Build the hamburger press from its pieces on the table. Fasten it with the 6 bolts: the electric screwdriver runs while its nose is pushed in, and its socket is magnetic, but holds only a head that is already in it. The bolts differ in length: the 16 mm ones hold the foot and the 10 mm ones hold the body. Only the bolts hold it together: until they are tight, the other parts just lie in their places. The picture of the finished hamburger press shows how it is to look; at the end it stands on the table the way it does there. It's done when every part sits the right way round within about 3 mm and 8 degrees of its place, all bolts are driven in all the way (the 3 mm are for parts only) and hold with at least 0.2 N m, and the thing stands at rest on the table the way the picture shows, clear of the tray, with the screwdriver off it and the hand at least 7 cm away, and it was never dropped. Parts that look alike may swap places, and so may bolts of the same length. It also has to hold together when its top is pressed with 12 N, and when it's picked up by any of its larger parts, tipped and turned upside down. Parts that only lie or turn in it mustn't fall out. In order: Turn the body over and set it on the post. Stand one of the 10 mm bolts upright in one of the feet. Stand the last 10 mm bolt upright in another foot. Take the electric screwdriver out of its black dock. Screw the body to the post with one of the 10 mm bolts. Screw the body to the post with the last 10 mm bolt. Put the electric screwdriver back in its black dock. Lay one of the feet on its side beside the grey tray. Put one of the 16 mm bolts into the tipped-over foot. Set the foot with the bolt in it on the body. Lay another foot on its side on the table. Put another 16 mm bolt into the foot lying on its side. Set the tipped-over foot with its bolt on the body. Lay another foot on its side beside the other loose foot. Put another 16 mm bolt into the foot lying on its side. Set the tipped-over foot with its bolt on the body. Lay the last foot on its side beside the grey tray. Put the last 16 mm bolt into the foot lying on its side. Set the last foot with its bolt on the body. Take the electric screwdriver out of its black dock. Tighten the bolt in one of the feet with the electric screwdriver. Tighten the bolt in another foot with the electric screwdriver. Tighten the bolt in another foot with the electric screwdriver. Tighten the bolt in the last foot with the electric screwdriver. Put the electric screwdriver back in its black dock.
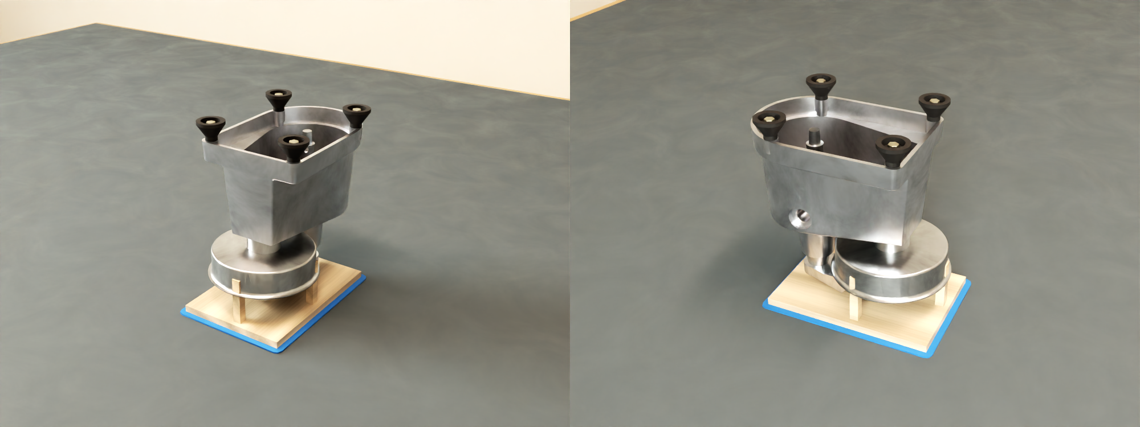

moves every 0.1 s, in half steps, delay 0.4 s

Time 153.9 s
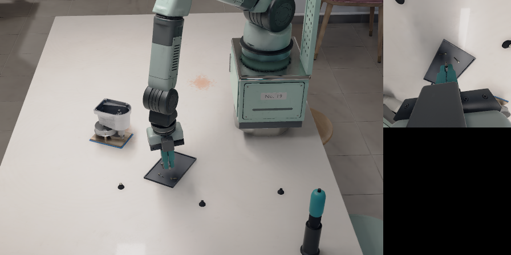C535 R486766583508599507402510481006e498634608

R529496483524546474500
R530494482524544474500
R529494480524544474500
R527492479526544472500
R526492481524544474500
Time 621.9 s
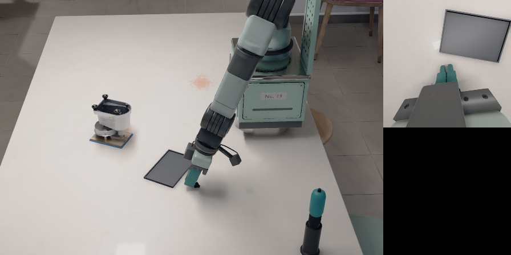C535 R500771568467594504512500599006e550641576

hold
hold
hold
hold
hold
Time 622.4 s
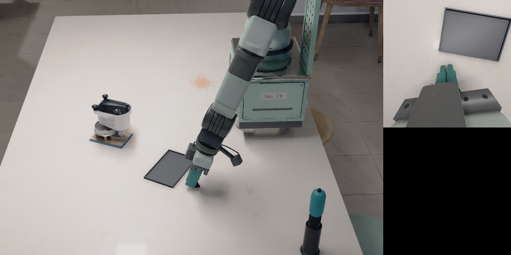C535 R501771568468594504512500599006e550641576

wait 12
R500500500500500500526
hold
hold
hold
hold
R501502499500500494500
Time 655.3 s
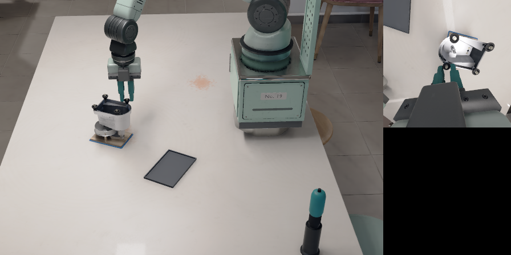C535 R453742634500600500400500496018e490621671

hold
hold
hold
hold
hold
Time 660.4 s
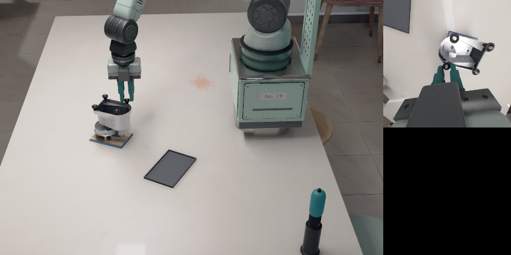C535 R453742634500600500400500496018e490621671

R499500504
hold
R497500500
hold
R497500497
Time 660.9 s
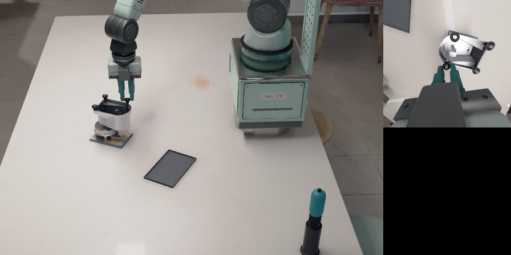C535 R453742634500600500400500496018e490621671

R498500496
hold
R501500499
R503500503
hold
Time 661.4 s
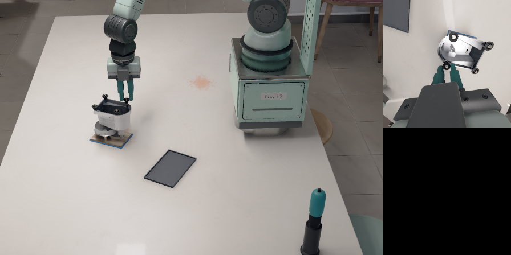C535 R452742634500600500400500496018e490621671

R501502501
R500504500
R500504500
hold
R500502500
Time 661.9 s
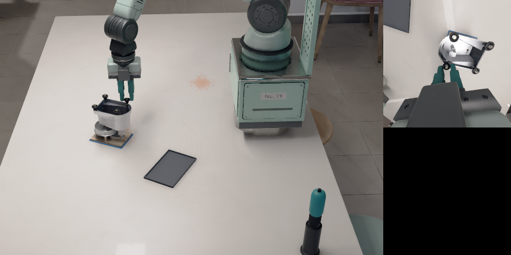C535 R453742634500600500400500496018e490621671

hold
hold
R500500500
hold
hold
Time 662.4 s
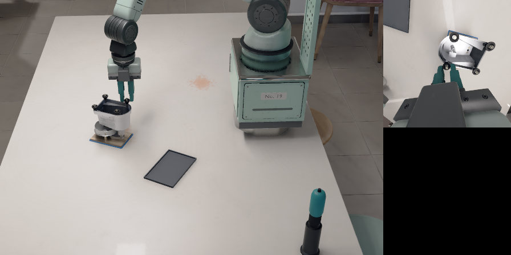C535 R453742634500600500400500496018e489621671

hold
hold
hold
hold
hold
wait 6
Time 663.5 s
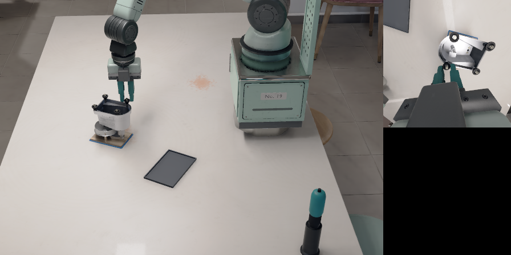C535 R453742634500600500400500496018e489621671

hold
hold
hold
hold
hold
hold
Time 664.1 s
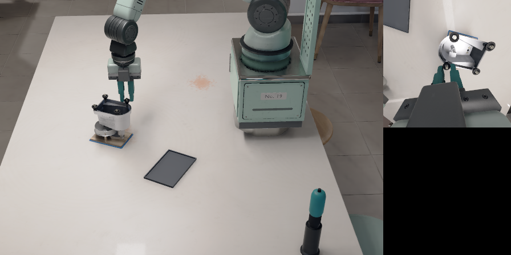C535 R453742634500600500400500496018e489621671

hold
hold
hold
hold
hold
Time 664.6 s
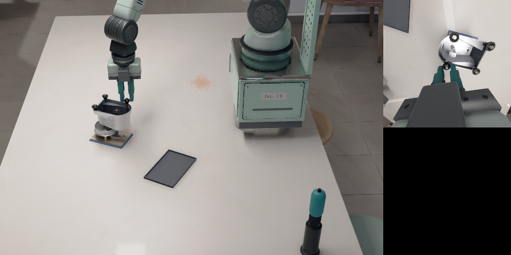C535 R453742634500600500400500496018e489621671

hold
hold
hold
hold
hold
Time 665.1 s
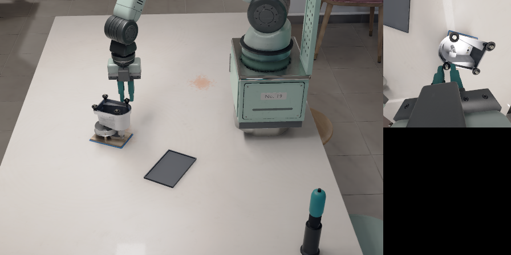C535 R453742634500600500400500496018e489621671

hold
hold
hold
hold
hold
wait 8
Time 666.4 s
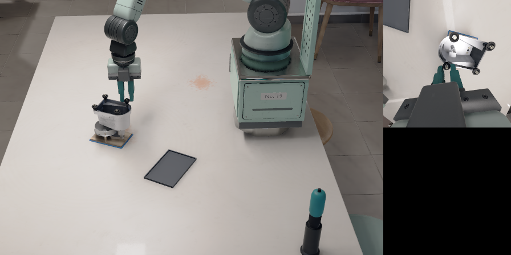C535 R453742634500600500400500496018e489621671

hold
hold
hold
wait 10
R500498500
R498498496
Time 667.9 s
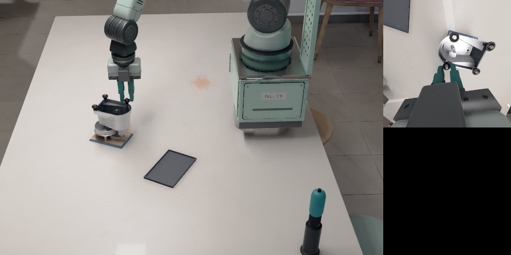C535 R453742634500600500400500496018e489621671

hold
R501502496
hold
R503500500
hold
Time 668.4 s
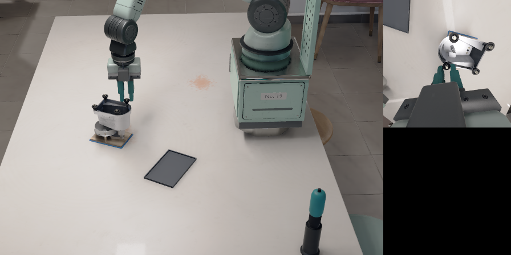C535 R452742633500600500400500496018e489621671

R500500503
R499500504
R497500503
R500500500
R500500500
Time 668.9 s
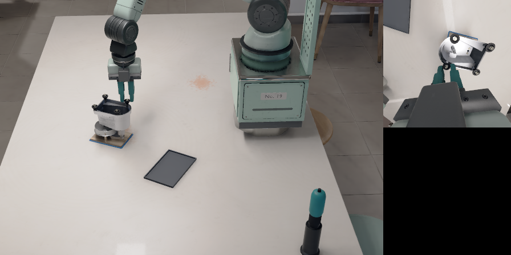C535 R453742633500600500400500496018e489621670

hold
hold
hold
hold
hold
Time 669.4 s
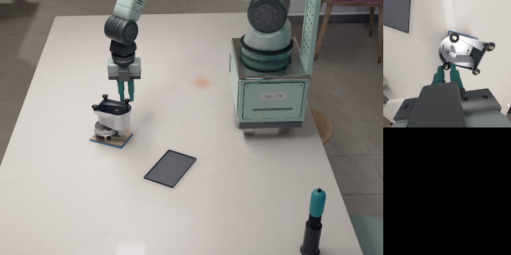C535 R452742634500600500400500496018e489621671

hold
hold
hold
hold
hold
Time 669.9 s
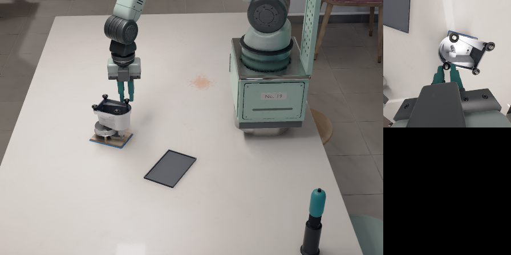C535 R452742634500600500400500496018e489621671

hold
hold
hold
hold
hold
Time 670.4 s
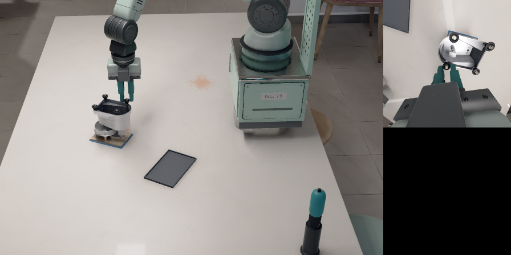C535 R452742634500600500400500496018e489621671

hold
hold
hold
hold
hold
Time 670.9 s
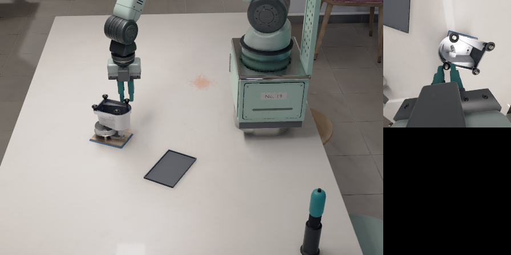C535 R452742634500600500400500496018e489621671

hold
hold
hold
hold
hold
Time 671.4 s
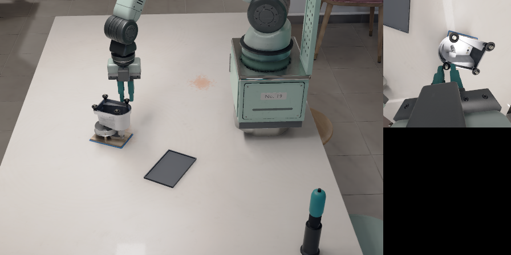C535 R452742634500600500400500496018e489621671

hold
hold
hold
hold
hold
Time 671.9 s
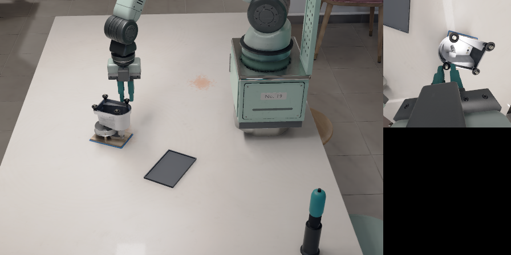C535 R452742634500600500400500496018e489621671

hold
hold
hold
hold
hold
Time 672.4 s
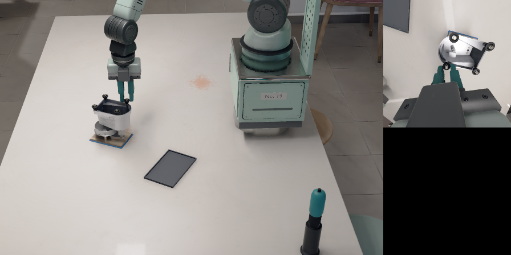C535 R452742634500600500400500496018e489621671

hold
hold
hold
hold
hold
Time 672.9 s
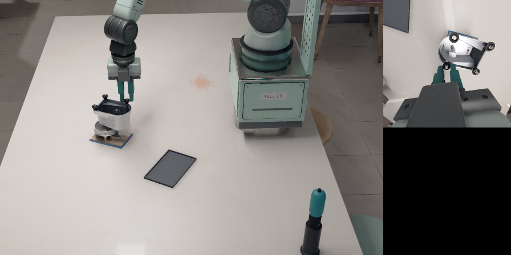C535 R452742634500600500400500496018e489621671

hold
hold
hold
hold
hold
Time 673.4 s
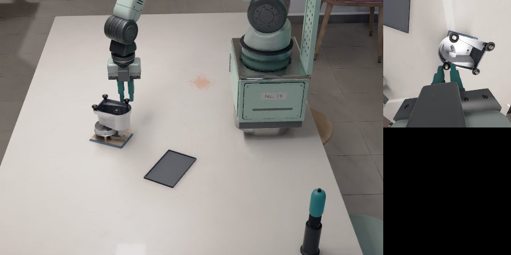C535 R452742634500600500400500496018e489621671

hold
hold
hold
hold
hold
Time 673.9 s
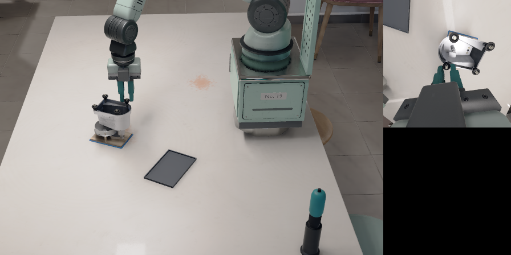C535 R452742634500600500400500496018e489621671

hold
hold
hold
R499498501
R499498499
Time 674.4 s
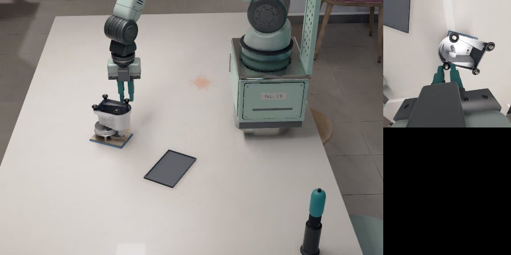C535 R452742634500600500400500496018e489621671

hold
R501500496
R501500499
R501500501
hold
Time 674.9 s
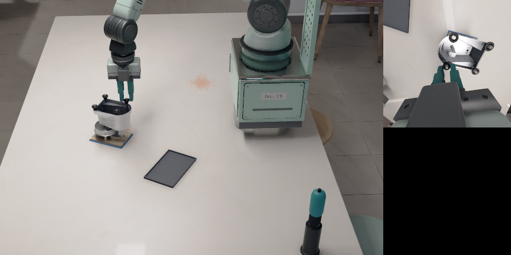C535 R452742634500600500400500496018e490621671

R500500503
R499500501
hold
R497500500
hold
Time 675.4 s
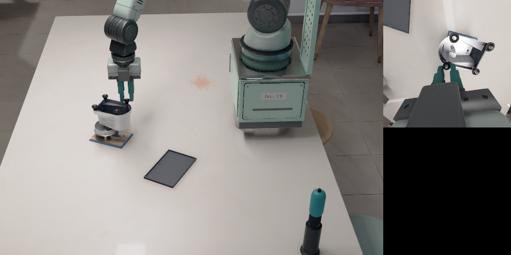C535 R452742634500600500400500496018e490621671

R499500499
R500500497
R501500499
hold
R501502501
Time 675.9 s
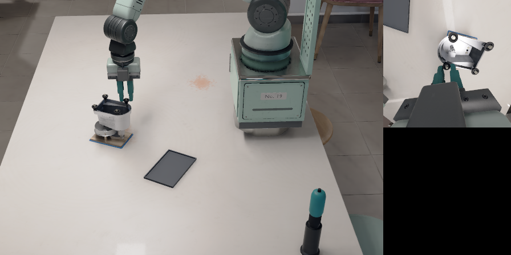C535 R452742634500600500400500496018e489621671

R500504500
R500504500
R500500500
hold
hold
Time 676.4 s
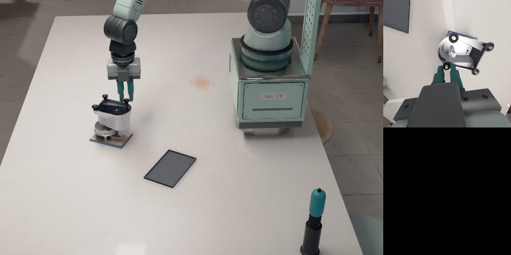C535 R452742634500600500400500496018e489621670

hold
hold
hold
hold
hold
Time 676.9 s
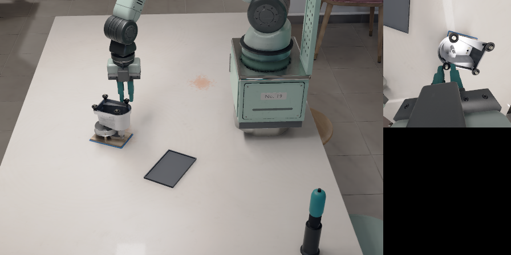C535 R452742634500600500400500496018e489621670

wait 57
R499498499
R500498497
R501500496
R503500500
hold
R500500503
hold
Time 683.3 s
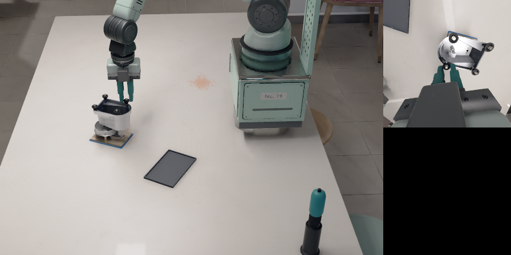C535 R452742633500600500400500496018e489621670

R497500503
R496500502
R497500500
hold
R501500499
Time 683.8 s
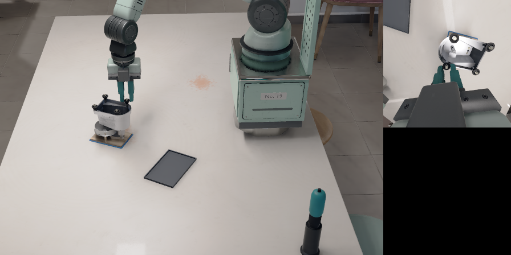C535 R452742634500600500400500496018e489621670

hold
hold
hold
hold
hold
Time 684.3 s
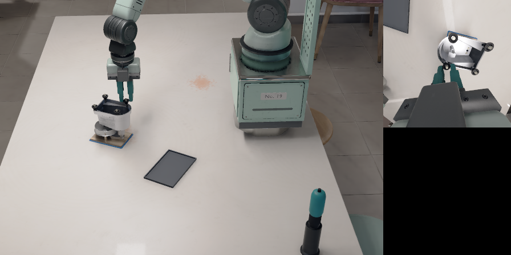C535 R452742634500600500400500496018e489621670

hold
hold
hold
hold
hold
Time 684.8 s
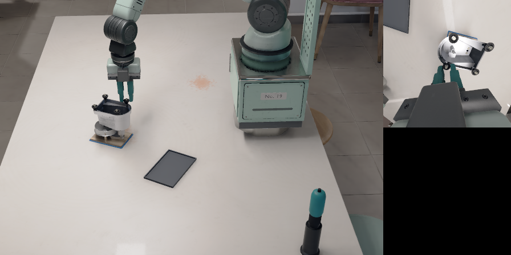C535 R452742634500600500400500496018e489621670

hold
hold
hold
hold
hold
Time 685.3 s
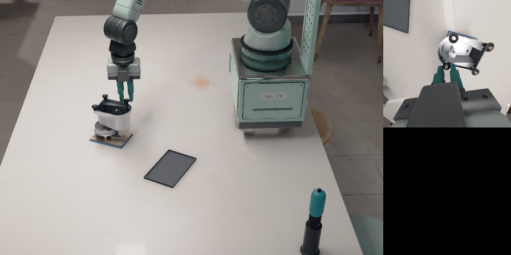C535 R452742634500600500400500496018e489621670

hold
hold
hold
hold
hold
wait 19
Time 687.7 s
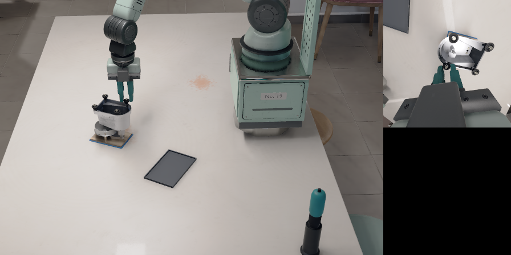C535 R452742634500600500400500496018e489621670

hold
hold
hold
hold
hold
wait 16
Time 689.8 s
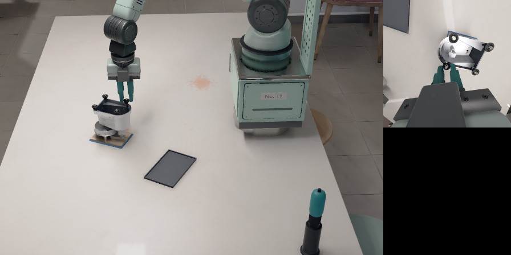C535 R452742634500600500400500496018e489621670

hold
hold
hold
hold
hold
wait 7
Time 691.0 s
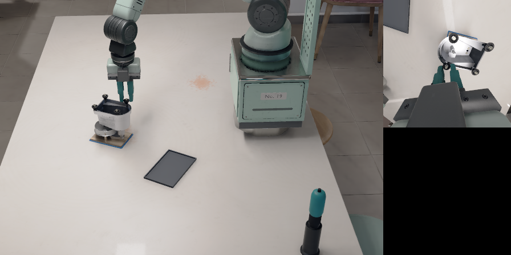C535 R452742634500600500400500496018e489621670

hold
hold
hold
hold
hold
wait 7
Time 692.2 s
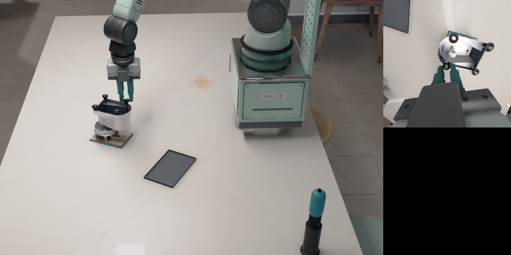C535 R452742634500600500400500496018e489621670

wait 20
R499500499
hold
hold
hold
hold
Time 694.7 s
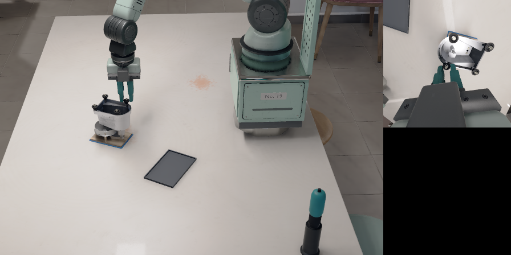C535 R452742634500600500400500496018e489621670

R501500499
hold
R503500500
hold
hold
